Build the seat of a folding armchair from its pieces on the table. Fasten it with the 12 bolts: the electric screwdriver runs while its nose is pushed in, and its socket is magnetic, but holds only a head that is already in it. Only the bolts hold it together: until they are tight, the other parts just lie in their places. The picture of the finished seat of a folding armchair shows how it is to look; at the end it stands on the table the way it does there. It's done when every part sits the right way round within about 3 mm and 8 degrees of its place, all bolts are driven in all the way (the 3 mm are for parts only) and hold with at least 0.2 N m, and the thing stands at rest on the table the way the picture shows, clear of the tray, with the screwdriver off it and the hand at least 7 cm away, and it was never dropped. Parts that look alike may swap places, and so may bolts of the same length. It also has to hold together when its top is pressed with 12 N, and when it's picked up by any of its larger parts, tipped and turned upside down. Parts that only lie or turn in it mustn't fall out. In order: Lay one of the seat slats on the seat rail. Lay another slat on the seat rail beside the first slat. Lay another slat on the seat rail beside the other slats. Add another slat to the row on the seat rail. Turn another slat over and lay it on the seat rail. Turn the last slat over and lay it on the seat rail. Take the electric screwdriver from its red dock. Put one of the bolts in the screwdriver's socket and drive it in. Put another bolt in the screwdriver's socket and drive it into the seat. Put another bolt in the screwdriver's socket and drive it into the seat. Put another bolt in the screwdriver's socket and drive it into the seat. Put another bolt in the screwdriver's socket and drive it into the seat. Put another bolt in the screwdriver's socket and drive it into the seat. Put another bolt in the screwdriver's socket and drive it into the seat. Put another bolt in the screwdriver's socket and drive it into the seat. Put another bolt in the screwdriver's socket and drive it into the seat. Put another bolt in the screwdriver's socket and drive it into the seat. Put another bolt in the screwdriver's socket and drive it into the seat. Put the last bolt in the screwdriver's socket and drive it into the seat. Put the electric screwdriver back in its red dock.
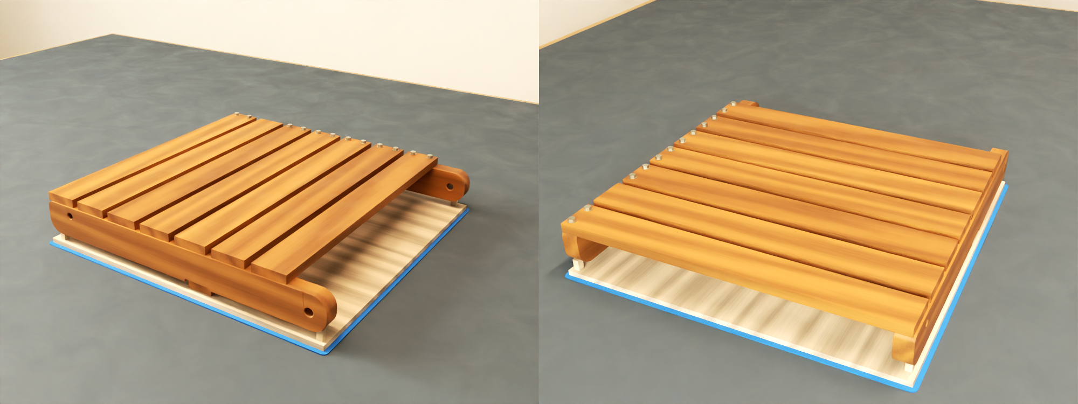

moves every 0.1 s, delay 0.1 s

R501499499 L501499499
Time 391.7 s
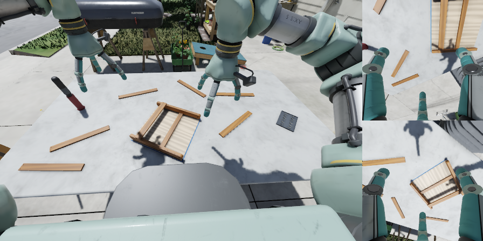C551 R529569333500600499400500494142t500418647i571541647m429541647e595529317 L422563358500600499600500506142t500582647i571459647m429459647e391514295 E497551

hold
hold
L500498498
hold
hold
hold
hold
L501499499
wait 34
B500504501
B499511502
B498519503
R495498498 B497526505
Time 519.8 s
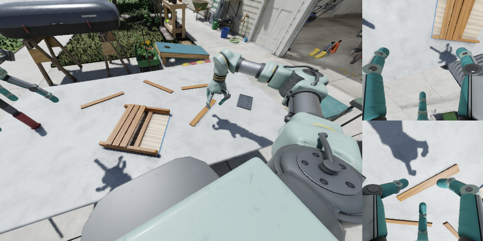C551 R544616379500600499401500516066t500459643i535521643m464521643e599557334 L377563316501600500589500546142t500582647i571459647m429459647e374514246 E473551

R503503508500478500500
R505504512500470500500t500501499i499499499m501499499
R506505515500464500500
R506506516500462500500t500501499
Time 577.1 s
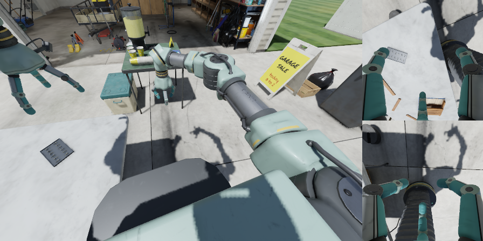C551 R485615388501600500594499466066t500459643i536521643m465521643e536549339 L396563337501600500596500528142t500582647i571459647m429459647e380514269 E484551

E643500
E658500
E668500
E671500
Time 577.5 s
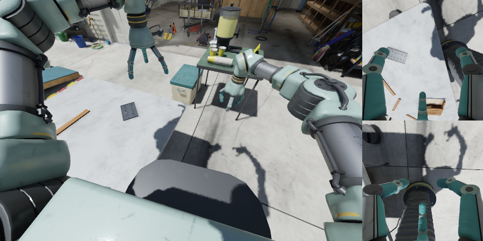C551 R579615368501600500557499418066t500459643i536521643m465521643e592549299 L477563378500600499594500467142t500582647i571459647m429459647e424514332 E520551

E667500
E657500
E641500
E619500
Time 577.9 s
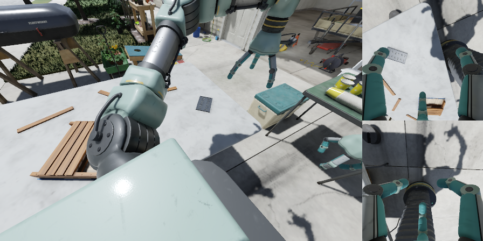C551 R649615282500600499489499401066t500459643i536521643m465521643e614549222 L579563357500600499550500413142t500582647i571459647m429459647e509514357 E561551

E593500
E563500
hold
hold
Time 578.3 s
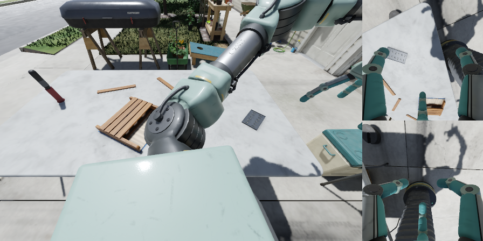C550 R658615221500600499452499412066t500459643i536521643m465521643e602549179 L621563317499600499513500401142t500582647i571459647m429459647e557514344 E583551

hold
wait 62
Lt500499500i499500500m501500500
L497500503501499500500
L494503508502498500500t500498500i499501500m501501500
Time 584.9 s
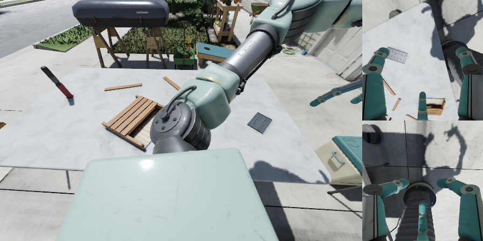C550 R657615216500600499449499414066t500459643i536521643m465521643e600549176 L624563313499600499510500400142t500582647i571459647m429459647e560514342 E585551

L488508520503496499500t500497501i496503502m504503502
L483513532504494499500t500492503i490506504m510506504
L479517541506492499500t500485504i480511505m520511505
L477519544506491499500t500479504i473516504m527516504
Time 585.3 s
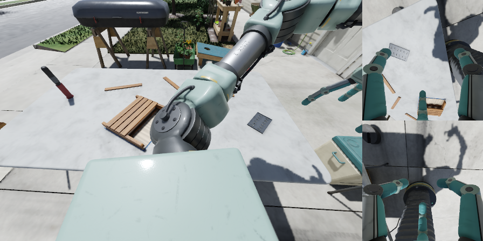C550 R657616217500600499449499414066t500459643i536521643m465521643e600549176 L620566321500600503514503401138t500577648i566462648m434462648e556516347 E585551

L476521545507491498500t500480502i473515501m527515501
L475523546507491498500t500480499i474515497m526515497
L475522546507491498500t500516495i522487494m478487494
L475521546507491498500t500518496i522487496m478488496
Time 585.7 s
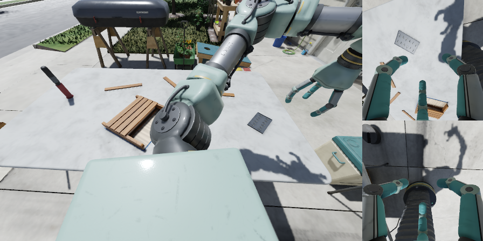C550 R657615216500600499449499414066t500459643i536521643m465521643e600549176 L612575338501599512526511404072t500552651i534480651m466480651e546521357 E585551

L475521547507491497500t500514496i522487496m478487496
L475522548507491497500t500502498
L475522548507491497500t500501499i505497498m495497498
L475520546507492497500t500498500i500500499m500500499
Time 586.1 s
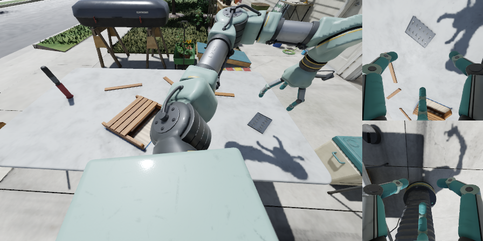C550 R658615216500600499449499414066t500459643i536521643m465521643e600549176 L603584357503598520538518409118t500568647i557467647m443467647e534527366 E585551

L475520545507492497500t500499500i501500500m499500500
L475519545507491497500t500497500i498501500m502501500
L474520546507491497500
L474519546506491496500t500499500
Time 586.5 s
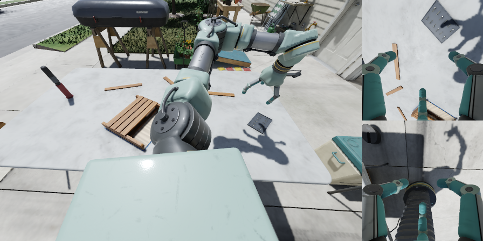C550 R658615216500600499449499414066t500459643i536521643m465521643e600549176 L594592375504596529549524416119t500567647i559466647m442466647e522534372 E585551

L474520546506492496500t500497501i495503501m505503501
L476520546507492495500t500489501i485509501m515509501
L476521546507492495500t500482500i476514500m524514500
L476520546507491495500t500502499i503499499m497498499
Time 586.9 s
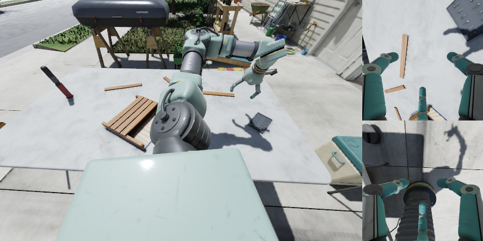C550 R658615216500600499449499414066t500459643i536521643m465521643e600549176 L584601393505593537559527424105t500562647i552470647m448470647e511542375 E585551

L475520547507492495500i511494499
L475521547507492495500
L474523546507492495500t500503500
L475523545506492495500m498499500
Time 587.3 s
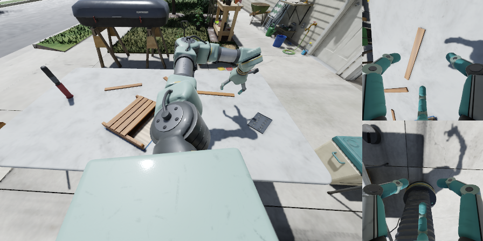C550 R658615216500600499449499414066t500459643i536521643m465521643e600549176 L575610412506589546569529434107t500563647i553470647m447469647e502549376 E585551

L476522544506492494500
L478521543506493494500
L481520541506494495500
L486519538504496496500
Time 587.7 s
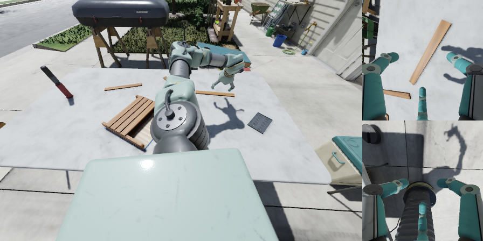C550 R658615216500600499449499414066t500459643i536521643m465521643e600549176 L567619429507585553578529444110t500563647i554469646m445468647e498552376 E585551

L493519533
L498520527
L502517519
L502513513501500500500e522506498
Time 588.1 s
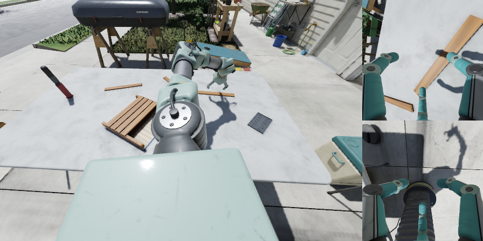C550 R658615216500600499449499414066t500459643i536521643m465521643e601549176 L563626442508583556580528448110t500563647i554469646m445468647e504552376 E585551

L501506507
hold
L499497499
hold
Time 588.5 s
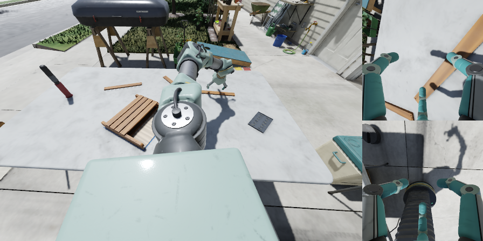C550 R658614216500600499449499414066t500459643i536521643m465521643e600548175 L564630447507582556580529448110t500563647i554469646m445468647e508552375 E585551

hold
hold
hold
hold
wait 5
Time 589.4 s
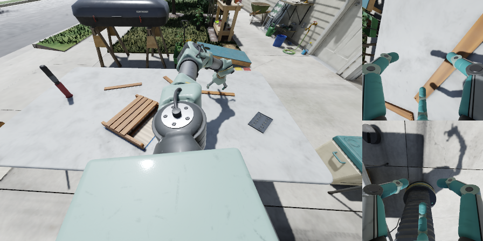C550 R658614216500600499449499414066t500459643i536521643m465521643e600548175 L564630447507582556580528448110t500563647i554469646m445468647e508552375 E585551

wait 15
L499498499
L499499501
L500500504
L501502510
L503504514e521511496
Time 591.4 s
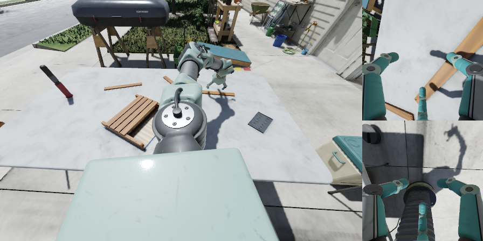C550 R658614216500600499449499414066t500459643i536521643m465521643e600548175 L564631448507582556581528448110t500563647i554469646m445468647e510552375 E585551

L503506514
L502508511
L501506506
L500507501
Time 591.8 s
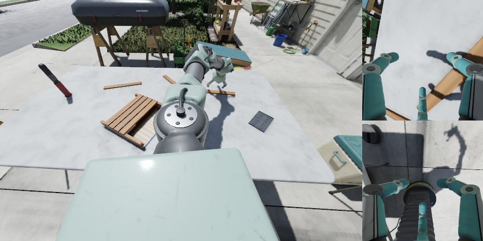C550 R658612216500600499449499414066t500459643i536521643m465521643e600547175 L565632454507582556581528448110t500563647i554469646m445468647e516554374 E585551

L499505499
L499502498
hold
hold
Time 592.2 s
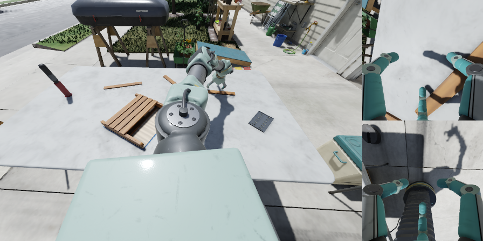C550 R658612216500600499449499414066t500459643i536521643m465521643e600547175 L566634454508582557580528448110t500563647i554469646m445468647e519556373 E585551

L498498498
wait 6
L499499498
L498500498
L498501498
L498501498
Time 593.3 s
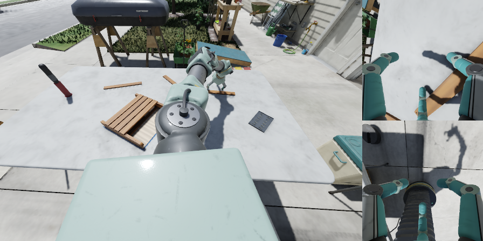C550 R658612216500600499449499414066t500459643i536521643m465521643e600547175 L566635454507582556580529448110t500563647i554469646m445468647e520557373 E585551

L499501498
L499501498
L499501498
L499497498
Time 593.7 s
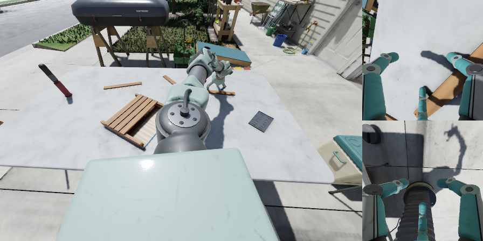C550 R658612216500600499449499414066t500459643i536521643m465521643e600547175 L566636455508582557581528448110t500563647i554469646m445468647e520557373 E585551

hold
hold
L498498498
hold
